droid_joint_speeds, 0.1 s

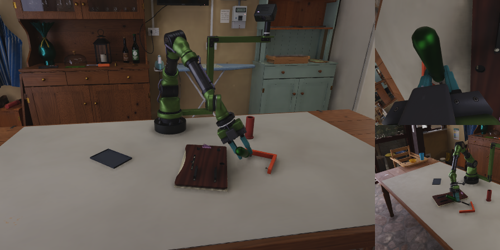R joints -1 35 22 104 25 27 -1, 455 241 69, 24 49 -84, -20 -82 -54, 33. Camera 1257 -93 507, -92 14 -36, 15 99 0

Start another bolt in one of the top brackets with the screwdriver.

[-0.14, -0.02, -0.15, -0.07, -0.12, 0.17, 0.12, 1.00]
